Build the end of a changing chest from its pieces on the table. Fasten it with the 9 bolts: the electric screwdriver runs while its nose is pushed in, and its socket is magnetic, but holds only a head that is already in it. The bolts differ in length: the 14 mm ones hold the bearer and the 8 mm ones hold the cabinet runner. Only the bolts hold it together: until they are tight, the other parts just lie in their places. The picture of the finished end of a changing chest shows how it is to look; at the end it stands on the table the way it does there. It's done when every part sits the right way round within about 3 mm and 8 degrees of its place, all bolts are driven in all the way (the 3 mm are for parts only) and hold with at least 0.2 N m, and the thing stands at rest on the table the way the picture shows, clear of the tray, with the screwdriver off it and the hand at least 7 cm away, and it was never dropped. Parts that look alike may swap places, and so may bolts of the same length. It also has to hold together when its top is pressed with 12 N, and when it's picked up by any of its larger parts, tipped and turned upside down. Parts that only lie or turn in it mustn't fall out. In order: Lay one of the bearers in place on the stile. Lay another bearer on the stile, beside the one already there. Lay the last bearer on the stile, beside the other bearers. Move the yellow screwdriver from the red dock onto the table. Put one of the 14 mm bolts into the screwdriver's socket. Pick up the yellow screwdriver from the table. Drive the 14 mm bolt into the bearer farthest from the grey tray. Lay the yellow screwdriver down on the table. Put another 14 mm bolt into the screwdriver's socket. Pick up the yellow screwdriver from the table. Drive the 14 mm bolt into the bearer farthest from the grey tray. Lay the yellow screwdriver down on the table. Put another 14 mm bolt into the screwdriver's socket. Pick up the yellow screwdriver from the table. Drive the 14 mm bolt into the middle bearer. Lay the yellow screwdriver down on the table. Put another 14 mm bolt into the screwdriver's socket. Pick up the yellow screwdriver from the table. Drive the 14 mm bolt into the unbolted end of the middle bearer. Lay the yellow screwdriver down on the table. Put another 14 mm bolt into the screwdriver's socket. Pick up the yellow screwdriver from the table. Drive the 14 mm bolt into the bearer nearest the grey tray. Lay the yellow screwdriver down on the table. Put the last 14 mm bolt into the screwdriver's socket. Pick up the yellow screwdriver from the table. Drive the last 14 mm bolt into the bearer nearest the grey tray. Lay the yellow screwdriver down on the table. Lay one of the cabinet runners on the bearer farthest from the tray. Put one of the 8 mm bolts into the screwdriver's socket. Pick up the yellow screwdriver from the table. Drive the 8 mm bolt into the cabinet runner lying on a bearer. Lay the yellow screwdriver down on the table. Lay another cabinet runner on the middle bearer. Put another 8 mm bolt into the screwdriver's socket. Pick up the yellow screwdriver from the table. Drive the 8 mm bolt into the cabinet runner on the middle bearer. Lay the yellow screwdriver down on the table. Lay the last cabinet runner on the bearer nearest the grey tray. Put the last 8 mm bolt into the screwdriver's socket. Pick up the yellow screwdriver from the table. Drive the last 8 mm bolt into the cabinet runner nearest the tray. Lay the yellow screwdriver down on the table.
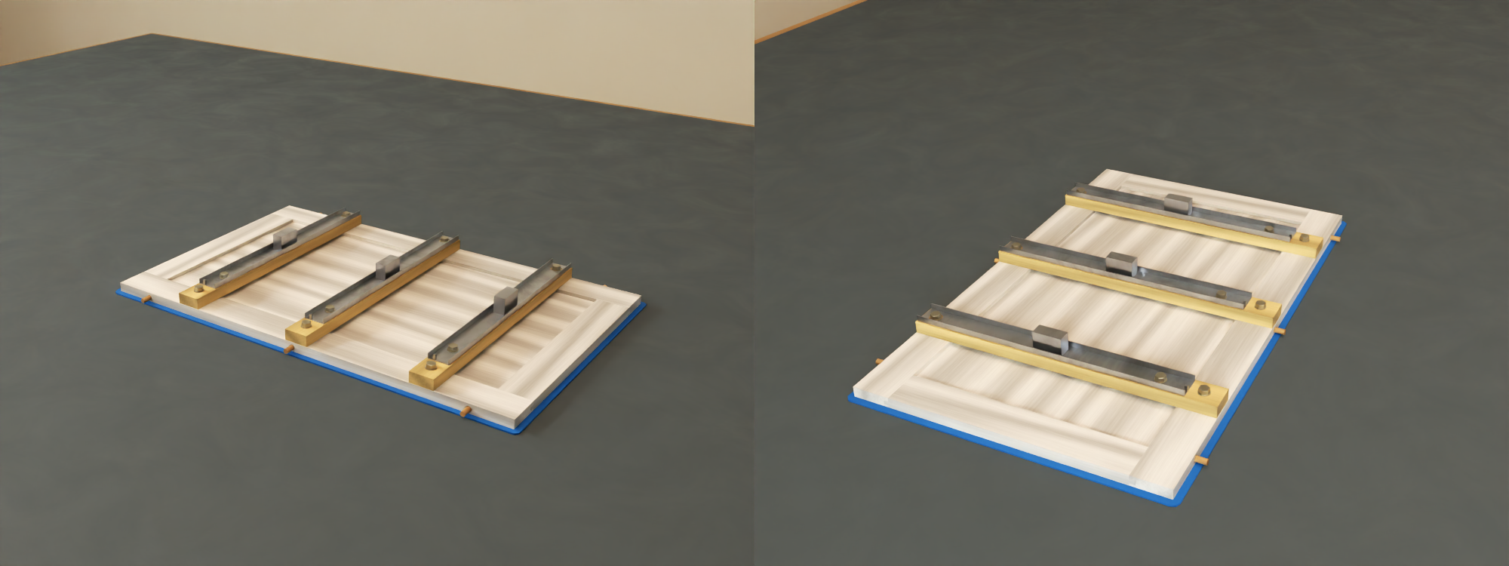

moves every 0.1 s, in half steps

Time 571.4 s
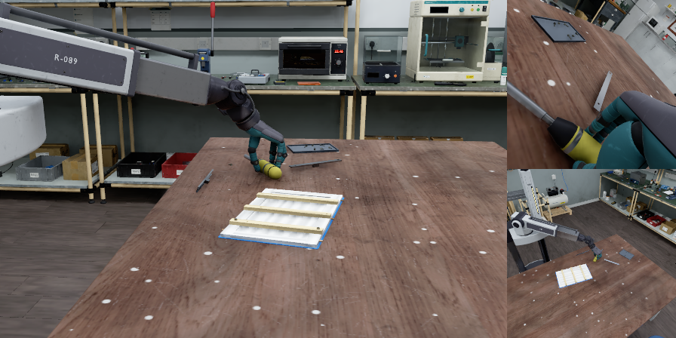C515 R507594611500600502591500541028t515522623i521565623m504565623r487565619l471561608e466537578

R501502498500502500500
Rl501500500
R501500498
R501498498
hold
hold
Rl499499500
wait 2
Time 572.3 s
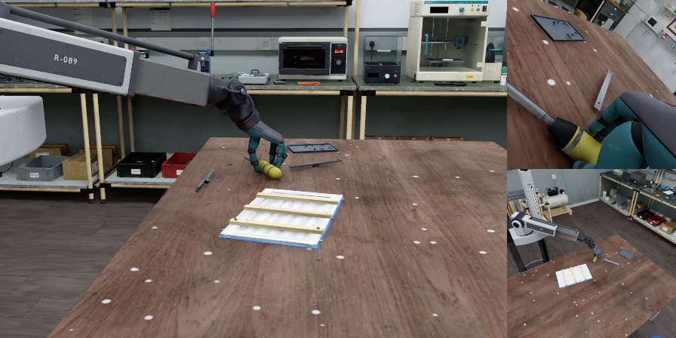C515 R506594611500600501591500541028t515522622i521565623m504565623r487565619l472561608e466538578

Rt500524492i500488497r500497499l500502500
Rt500512497i500494499m500496498r500499500l500501500
R502500496t500499500i499500500m500501500r500501500l500499500
Ri500501500l500499500
Rt500499500r500501500l500501500
Ri500501500m500501500r500501500l500502500
